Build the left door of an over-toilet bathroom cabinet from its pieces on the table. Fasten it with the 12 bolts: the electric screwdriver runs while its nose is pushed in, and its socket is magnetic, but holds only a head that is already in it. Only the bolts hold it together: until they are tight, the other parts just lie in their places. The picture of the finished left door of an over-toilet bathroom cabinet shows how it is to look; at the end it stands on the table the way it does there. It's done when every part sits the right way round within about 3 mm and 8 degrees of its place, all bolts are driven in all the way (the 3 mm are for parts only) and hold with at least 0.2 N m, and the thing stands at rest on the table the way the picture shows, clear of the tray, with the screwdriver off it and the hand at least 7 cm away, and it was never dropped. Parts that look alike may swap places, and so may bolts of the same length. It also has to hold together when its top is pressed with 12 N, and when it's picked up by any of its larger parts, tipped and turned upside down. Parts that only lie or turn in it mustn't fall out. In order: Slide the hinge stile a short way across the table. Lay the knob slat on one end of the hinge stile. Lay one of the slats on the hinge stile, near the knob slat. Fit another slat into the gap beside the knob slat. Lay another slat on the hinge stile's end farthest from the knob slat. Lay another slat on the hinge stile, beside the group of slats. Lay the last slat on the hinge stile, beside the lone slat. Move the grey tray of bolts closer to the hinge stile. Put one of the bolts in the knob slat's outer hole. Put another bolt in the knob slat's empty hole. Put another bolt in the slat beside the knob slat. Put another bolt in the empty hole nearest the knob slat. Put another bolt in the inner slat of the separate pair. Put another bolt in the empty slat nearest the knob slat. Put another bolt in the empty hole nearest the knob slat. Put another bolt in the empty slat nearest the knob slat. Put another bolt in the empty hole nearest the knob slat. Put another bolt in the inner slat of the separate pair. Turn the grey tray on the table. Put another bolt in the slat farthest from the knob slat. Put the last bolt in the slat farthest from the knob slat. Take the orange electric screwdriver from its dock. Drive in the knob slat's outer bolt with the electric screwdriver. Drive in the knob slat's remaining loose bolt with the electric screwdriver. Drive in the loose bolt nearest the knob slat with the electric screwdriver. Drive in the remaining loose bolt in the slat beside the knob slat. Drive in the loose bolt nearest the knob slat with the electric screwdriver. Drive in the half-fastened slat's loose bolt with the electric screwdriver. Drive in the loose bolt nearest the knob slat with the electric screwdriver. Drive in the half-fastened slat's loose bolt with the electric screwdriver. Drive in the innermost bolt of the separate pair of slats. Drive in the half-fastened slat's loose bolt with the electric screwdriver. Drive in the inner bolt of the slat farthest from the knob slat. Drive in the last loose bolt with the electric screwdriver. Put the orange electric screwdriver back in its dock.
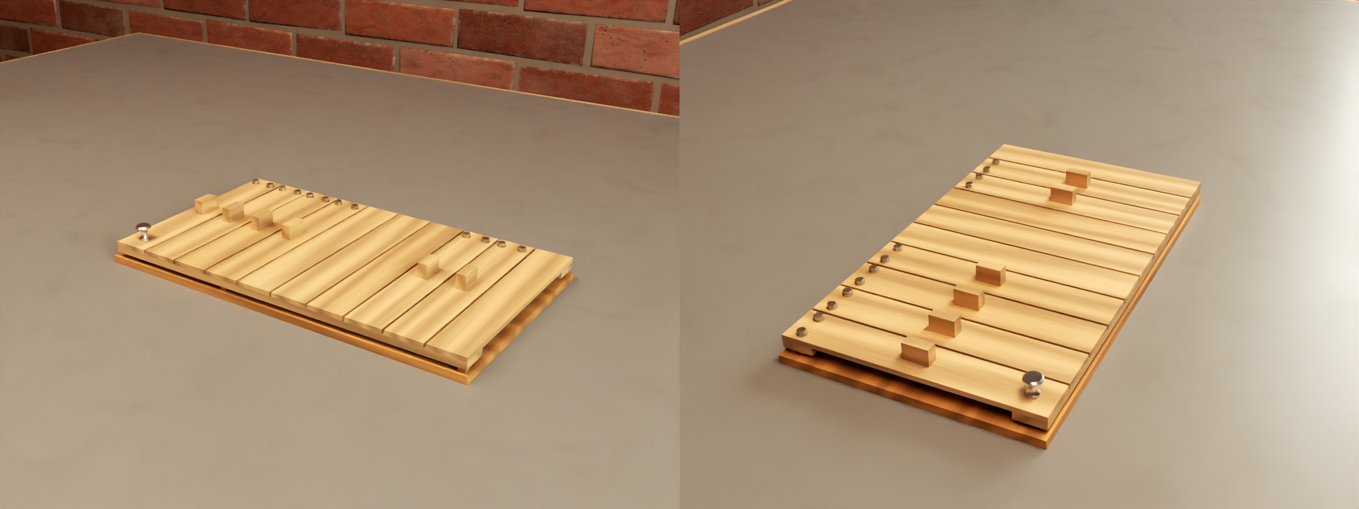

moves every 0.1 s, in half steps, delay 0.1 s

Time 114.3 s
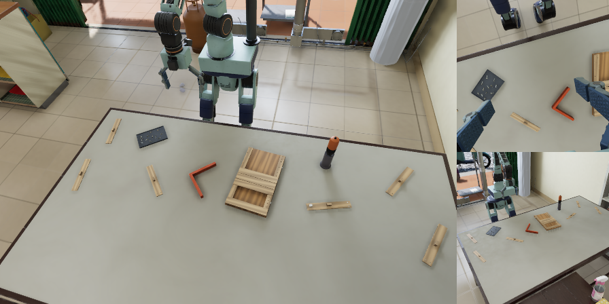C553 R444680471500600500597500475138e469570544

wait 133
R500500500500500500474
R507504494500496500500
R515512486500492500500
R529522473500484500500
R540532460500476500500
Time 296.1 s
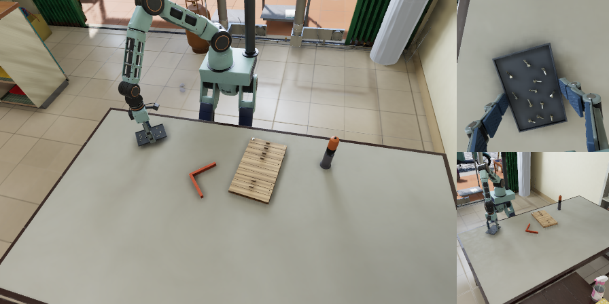C553 R384749475500600501538500407096e416616528

hold
hold
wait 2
B500502500
B500506500
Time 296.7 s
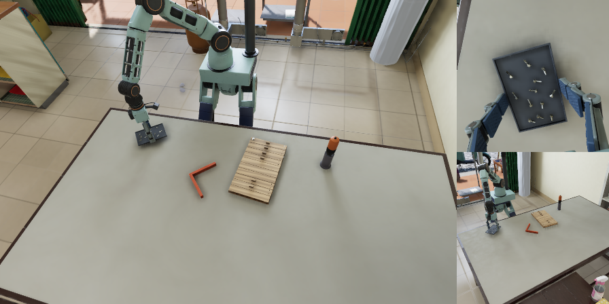C553 R385749475500600501538500407096e416616527

B500511500
B500516500
B500520501
B499523501
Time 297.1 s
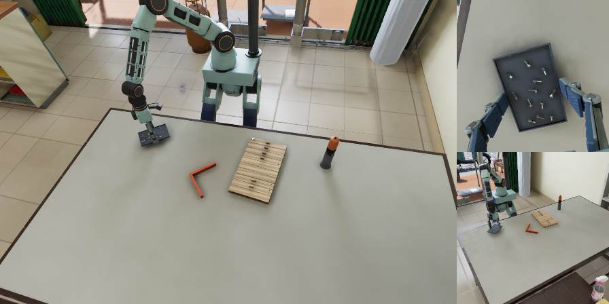C553 R390749473500600501538500407096e420616527

B499527501
B500530500
B500532500
B500535501
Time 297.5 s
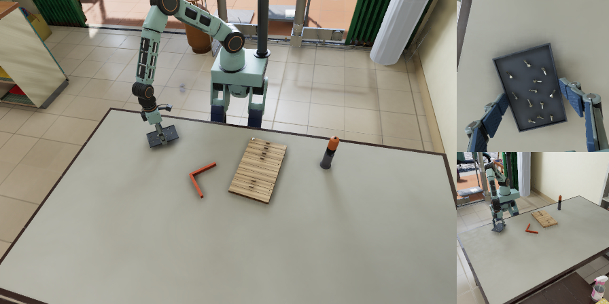C553 R404749470500600501538500407096e435616523

B499536501
B499536501
B500537501
B500536501
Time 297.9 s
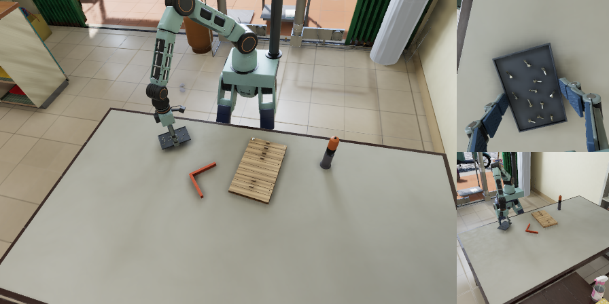C553 R418749467500600501538500408096e447616520

B500535500
B499534500
B499532501
B500529501
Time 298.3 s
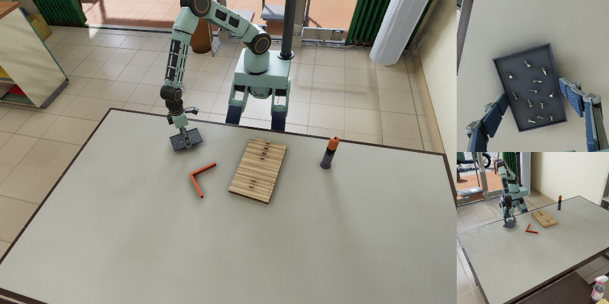C553 R433749463500600501538500408096e462616517

B500526501
B500522500
B500518500
B500514500
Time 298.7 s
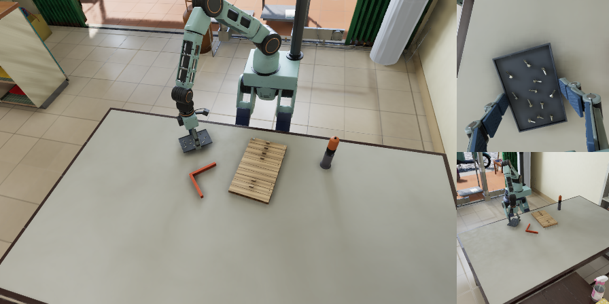C553 R445748460500600501538500408096e475616513

B500510500
B500506500
hold
hold
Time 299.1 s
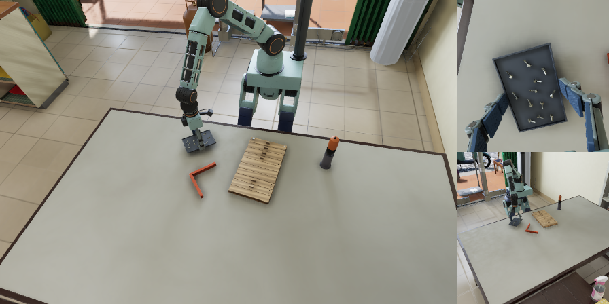C553 R448748460500600501539500408096e478616513

hold
hold
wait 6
R500494500500498500500
R502492501500496500500
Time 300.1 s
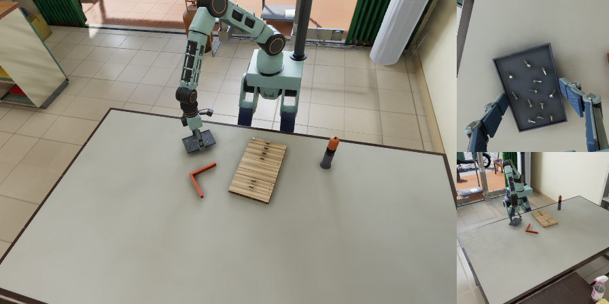C553 R447749460500600501539500408096e478616513

R504492501500490500500
R508494500500482500500
R512496499500476500500
R515496501500468500500
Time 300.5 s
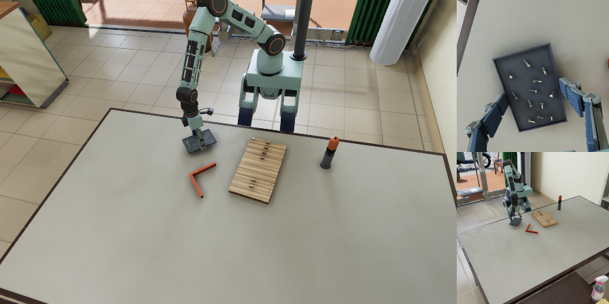C553 R448748460500600501548500412096e478615513

R515494501500462500500
R516494500500458500500
R516494500500456500500
R519494502500456500500
